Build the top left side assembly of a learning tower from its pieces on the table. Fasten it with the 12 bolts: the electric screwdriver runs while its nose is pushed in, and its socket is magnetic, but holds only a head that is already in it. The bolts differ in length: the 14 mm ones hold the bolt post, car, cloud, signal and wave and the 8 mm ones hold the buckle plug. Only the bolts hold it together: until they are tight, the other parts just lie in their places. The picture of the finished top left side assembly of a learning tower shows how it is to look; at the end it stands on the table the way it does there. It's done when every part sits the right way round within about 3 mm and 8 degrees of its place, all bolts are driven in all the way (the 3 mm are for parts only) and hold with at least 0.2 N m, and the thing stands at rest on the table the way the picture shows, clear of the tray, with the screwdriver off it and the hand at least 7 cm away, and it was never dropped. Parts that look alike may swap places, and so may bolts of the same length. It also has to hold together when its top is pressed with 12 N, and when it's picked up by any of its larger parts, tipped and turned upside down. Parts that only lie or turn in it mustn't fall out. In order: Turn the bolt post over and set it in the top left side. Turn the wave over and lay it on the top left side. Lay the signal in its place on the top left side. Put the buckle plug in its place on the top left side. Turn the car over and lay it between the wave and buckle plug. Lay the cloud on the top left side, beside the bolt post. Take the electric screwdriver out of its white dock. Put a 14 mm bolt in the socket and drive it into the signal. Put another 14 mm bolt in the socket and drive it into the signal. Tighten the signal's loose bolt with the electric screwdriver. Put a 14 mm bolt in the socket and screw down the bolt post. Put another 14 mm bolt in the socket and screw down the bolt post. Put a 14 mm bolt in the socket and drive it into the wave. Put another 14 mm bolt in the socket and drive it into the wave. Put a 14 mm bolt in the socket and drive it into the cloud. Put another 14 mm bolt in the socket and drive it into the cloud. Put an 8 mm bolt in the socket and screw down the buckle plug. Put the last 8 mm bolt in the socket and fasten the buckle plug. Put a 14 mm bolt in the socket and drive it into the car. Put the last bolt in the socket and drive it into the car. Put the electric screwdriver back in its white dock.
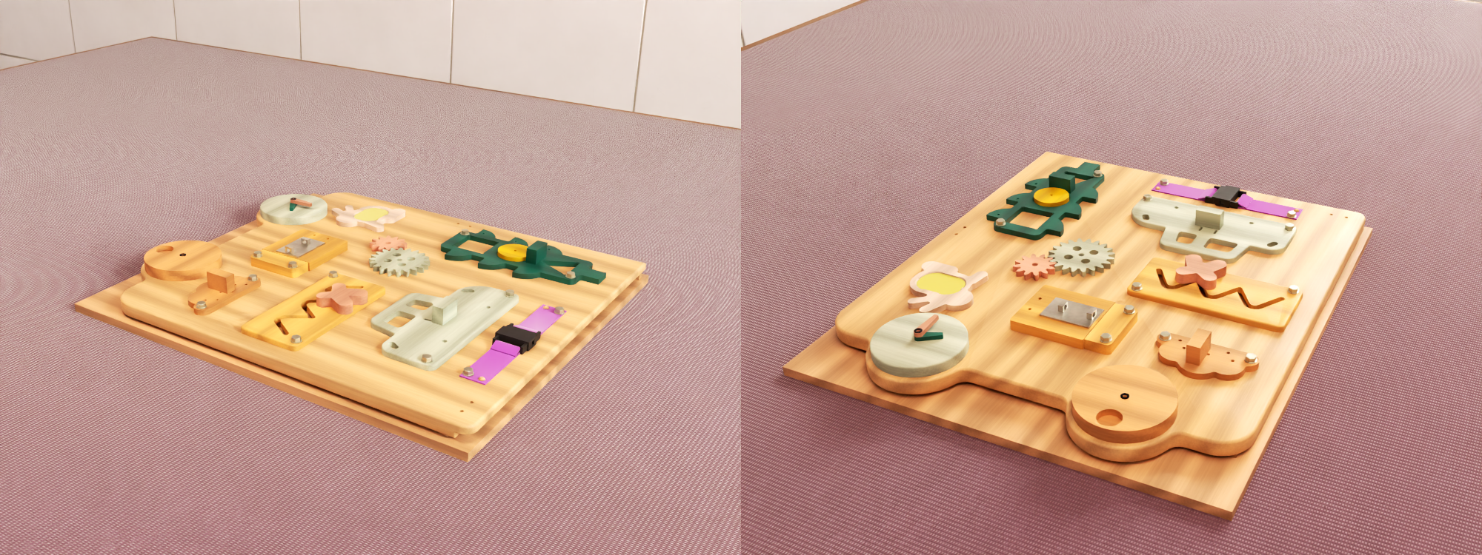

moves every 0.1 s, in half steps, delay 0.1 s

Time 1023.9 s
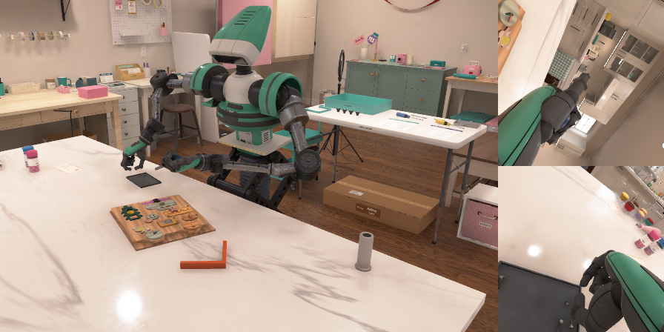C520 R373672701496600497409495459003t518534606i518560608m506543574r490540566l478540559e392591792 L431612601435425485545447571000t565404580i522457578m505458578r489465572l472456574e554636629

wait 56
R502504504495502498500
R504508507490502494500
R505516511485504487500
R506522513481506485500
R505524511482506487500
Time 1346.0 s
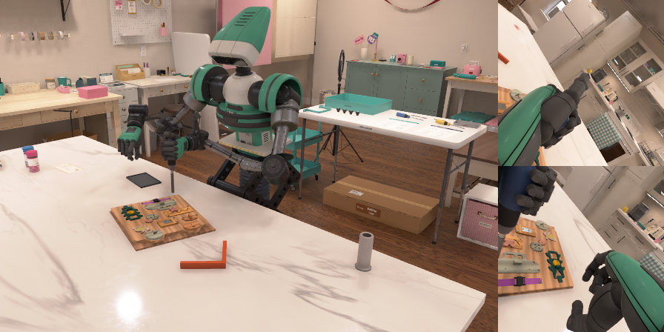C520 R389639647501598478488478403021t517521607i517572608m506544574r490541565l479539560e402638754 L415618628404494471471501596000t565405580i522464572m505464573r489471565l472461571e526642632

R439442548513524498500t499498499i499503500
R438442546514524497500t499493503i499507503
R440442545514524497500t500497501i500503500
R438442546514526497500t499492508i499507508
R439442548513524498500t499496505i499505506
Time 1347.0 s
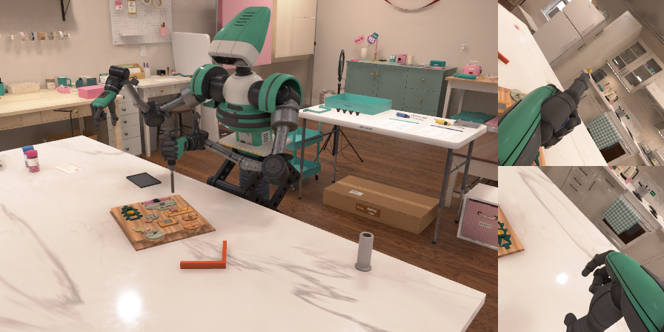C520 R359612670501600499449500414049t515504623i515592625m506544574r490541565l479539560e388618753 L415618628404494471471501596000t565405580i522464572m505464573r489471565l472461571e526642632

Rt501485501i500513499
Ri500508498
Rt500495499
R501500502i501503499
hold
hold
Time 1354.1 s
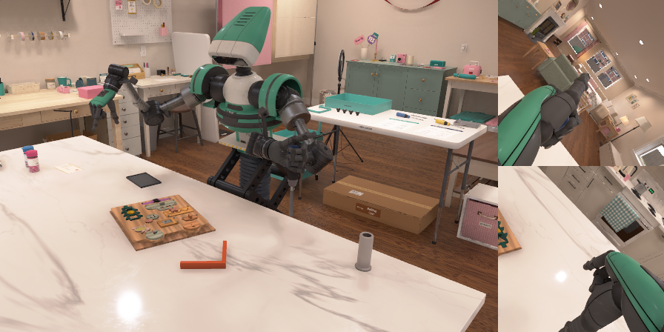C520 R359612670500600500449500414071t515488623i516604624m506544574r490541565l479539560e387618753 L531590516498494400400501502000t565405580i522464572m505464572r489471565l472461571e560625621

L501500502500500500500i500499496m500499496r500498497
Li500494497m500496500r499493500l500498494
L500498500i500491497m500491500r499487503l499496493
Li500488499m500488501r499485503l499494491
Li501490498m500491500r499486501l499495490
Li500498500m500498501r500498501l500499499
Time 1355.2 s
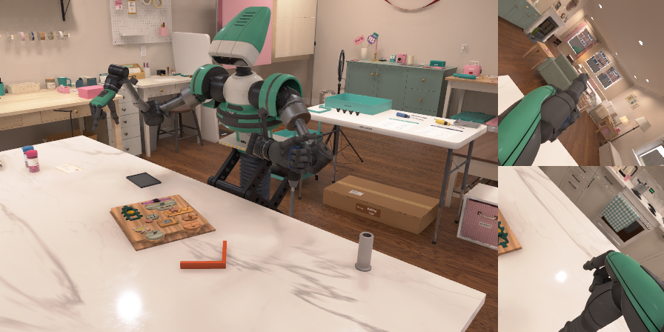C520 R359612670501600500449500414071t515488623i516604624m506544574r490541565l479539560e389618753 L532591516498494400400501502000t562403579i522454579m505455580r489462575l471454575e561625621

Lt496498499 B477525500
Lt496498499i500501497m500501497r500500497 B472530500
Lt497499499 B469534500
B467536500
Lt498500500m500500497r500500497 B466537500
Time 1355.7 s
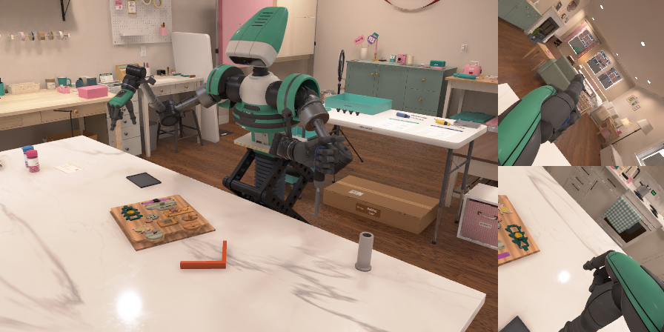C520 R382612671500600500449500414071t515488623i516604624m506544574r490541565l479539560e413618753 L554591516498494400400501502000t555400578i522455578m505456579r489463574l471455575e586625621

L501498502i500501497 B467537500
Lm500500497 B469535500
Lr500500497 B472531500
Lm500500497 B476526500
Li500500497 B481521500
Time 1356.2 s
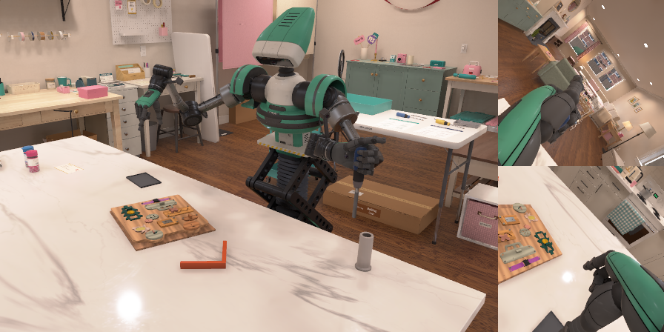C520 R405611671500600500449500414071t515488623i516604624m506544574r490541565l479539560e433618753 L578591516498494400400501502000t554400578i522456578m505457578r489464573l472455575e606625621

Lm500500497 B488514500
Lr500500497 B494506500
Li500500497
Lm500500497
hold
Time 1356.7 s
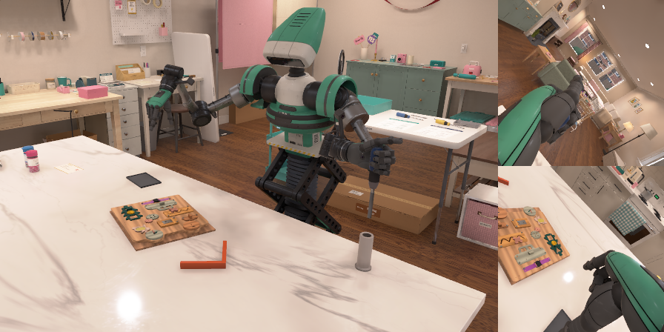C520 R413611671500600500449500414071t515488623i516604624m506544574r490541565l479539560e442618753 L586591516497494400400501502000t554400578i522457577m505457578r489465573l472455575e615625621

hold
Li500500497
hold
hold
hold
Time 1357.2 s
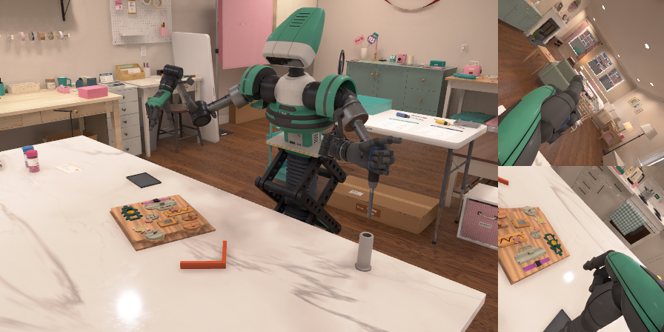C520 R413611671500600500449500414071t515488623i516604624m506544574r490541565l479539560e442618753 L586591516498494400400501502000t554400578i522457577m505457578r489465572l472455575e615625621

hold
L501498502500500500500
L502502499i500500498m500499498r500499499
L504516498t501500500r500499498
L504530496i500500497m500500497
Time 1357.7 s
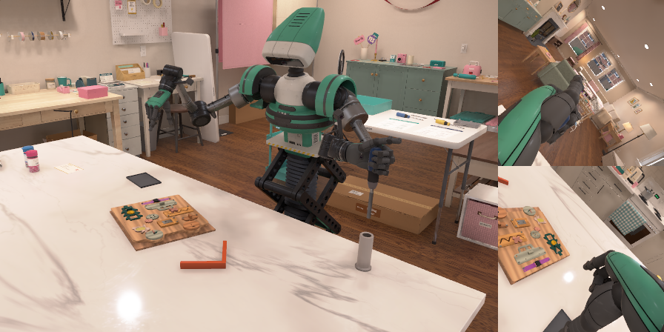C520 R413612671500600500449500414071t515488623i516604624m506544574r490541565l479539560e442618753 L586591516498493400400501502000t554400578i522457577m505457578r489465573l472455575e615625622

L504540496
L504544498i500500495m500501495r500500495l500501498
L503536501t499500500
L501522502i500500495
L501510502i500500495m500500495r500500496l500501498
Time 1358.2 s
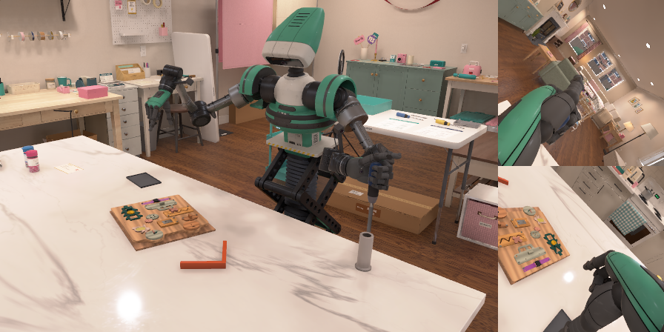C520 R413612671500600500449500414071t515488623i516604624m506544574r490541565l479539560e442618753 L587602515498493400400501502000t554400578i522458576m505459577r489466571l472456574e615628624

Lr500500496
L500498500i500500495r500500496
Lm500500495r500500495l500500498
Li500500495
Lt501500500l500500498
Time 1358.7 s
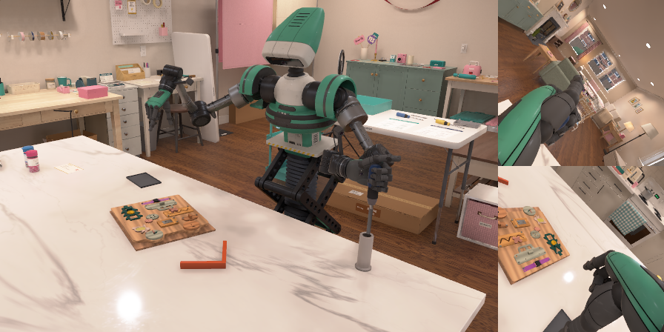C520 R413612671500600500449500414071t515488623i516604624m506544574r490541565l479539560e442618753 L587603515498493400400501502000t554400578i522459575m505460576r489467570l472457574e615628624

L499500503t504501501i500500495m500500495
L498504501t507502501r500499495
L500508500t508503501l500500498
L500508500t506503501i500500495m500500495
L501508502r500499495l500500498
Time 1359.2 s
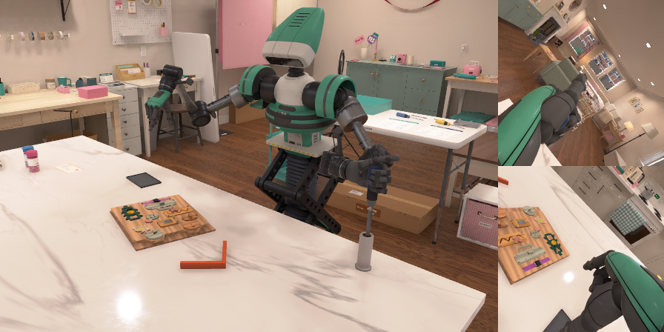C520 R413612671500600500449500414071t515488623i516604624m506544574r490541565l479539560e442618753 L586605515498494400400501502000t563403579i522460575m505461575r489468569l472458573e615629625

L501508502m500500494e504496500
L501508502l500500498
L501506502r500499495
Li500500495l500500498
L500500500
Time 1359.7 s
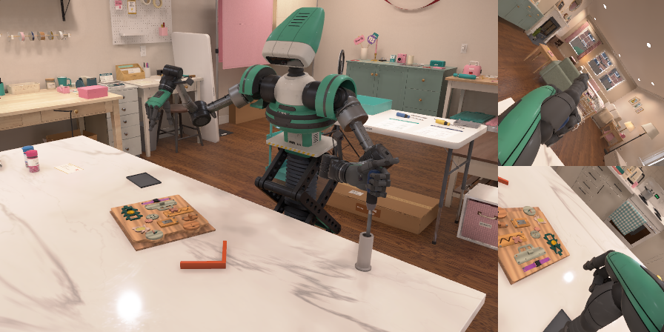C520 R413612671500600500449500414071t515488623i516604624m506544574r490541565l479539560e442618754 L587607516498493400400501502000t564404580i522461574m505462575r489468568l472458573e615629625

Lr500499495l500500498
Li500500495
Ll500500498
Lm500499494
L501502502i500499494
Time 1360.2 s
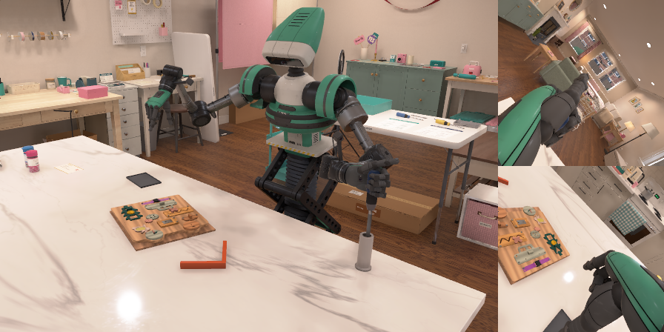C520 R413612671500600500449500414071t515488623i516604624m506544574r490541565l479539560e442618754 L587607515498494400400501502000t564404580i522462574m505462574r489469568l472459572e615629625

L501508502l500500498
L501522502r500499495
L500536500
L500544500
L500548500l500500498
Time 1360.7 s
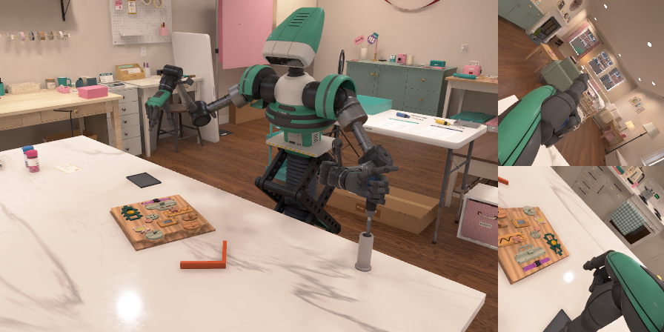C520 R413612671500600500449500414071t515488623i516604624m506544574r490541565l479539560e442618754 L587613515498493400400501502000t564404580i522462573m505462574r489469567l472459572e615630626

L499546503
L499540503e500506504
L501530502
L500524500
L500518500
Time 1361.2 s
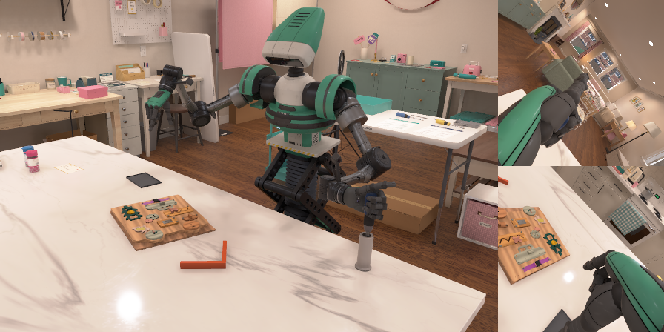C520 R413612671500600500449500414071t515488623i516604624m506544574r490541565l479539560e442618753 L587624516498493400400501502000t564404580i522462573m505462574r489469567l472460572e614633628

L500510500
L498504501
hold
L501498502
hold
hold
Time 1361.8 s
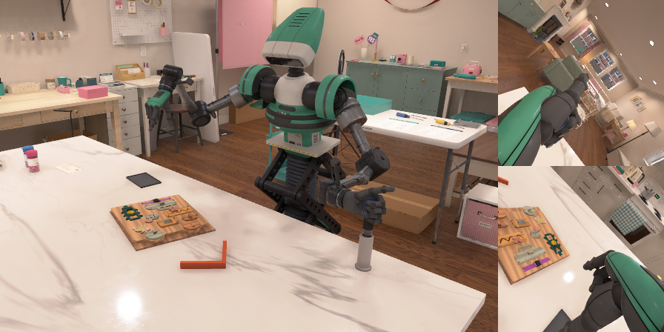C520 R413612671500600500449500414071t515488623i516604624m506544574r490541565l479539560e442618753 L586627516498494400400501502000t564404580i522462573m505462574r489469567l472460572e613634629

hold
L500498500
L500500500
L500504500
L501506502
L501508502
L501508502
L500508500
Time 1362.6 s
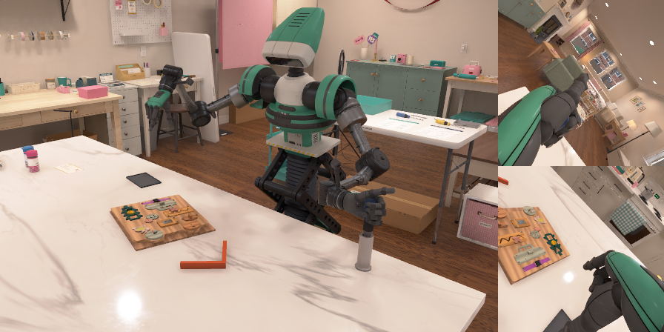C520 R413612671500600500449500414071t515488623i516604624m506544574r490541565l479539560e442618753 L587629516498493400400501502000t564404580i522462573m505462574r489469567l472460572e613634629

L500510500l500500497
L500510500
L500512500
L500516500i500499495m500499494
L502500499
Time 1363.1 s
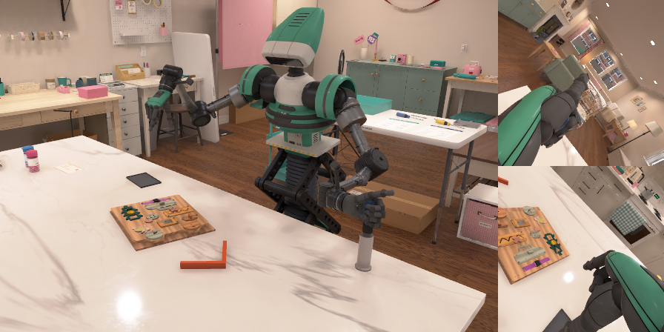C520 R413611671500600500449500414071t515488623i516604624m506544574r490541565l479539560e442618753 L586630516498494400400501502000t564404580i522462573m505462574r489469567l472460572e613635629

hold
hold
hold
hold
L500500500
